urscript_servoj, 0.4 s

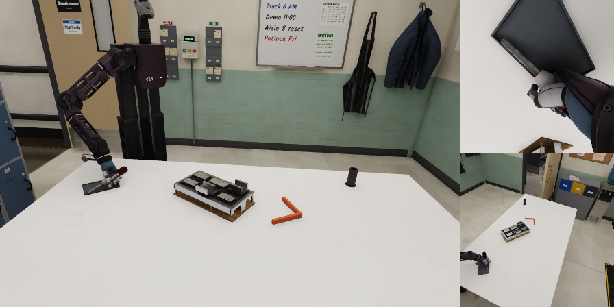R joints -11 57 -29 87 -147 17 37, 402 -376 30, 96 0 -26, -26 15 -95, 0, tips 30 53 87, 16 29 60, 4 27 60, -7 24 56, -18 24 55. Torso joints 774. Base. Camera 1539 -703 671, -68 61 -41, 66 75 2
servoj([-0.1898, 0.9873, -0.5095, 1.5255, -2.5712, 0.2920, 0.6435])
rq_move(255)
set_thumb([0.030, 0.053, 0.087])
set_index([0.016, 0.029, 0.060])
set_middle([0.004, 0.027, 0.060])
set_ring([-0.007, 0.024, 0.056])
set_little([-0.018, 0.024, 0.055])
set_torso([0.774])
set_base([0.000, 0.000, 0.0000])

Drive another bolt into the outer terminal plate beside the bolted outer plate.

servoj([-0.2119, 0.9515, -0.4496, 1.5231, -2.5903, 0.2975, 0.6704])
set_thumb([0.029, 0.055, 0.085])
set_index([0.018, 0.038, 0.046])
set_middle([0.004, 0.038, 0.050])
set_ring([-0.009, 0.035, 0.045])
set_little([-0.018, 0.035, 0.038])
set_base([0.000, 0.000, 0.0003])
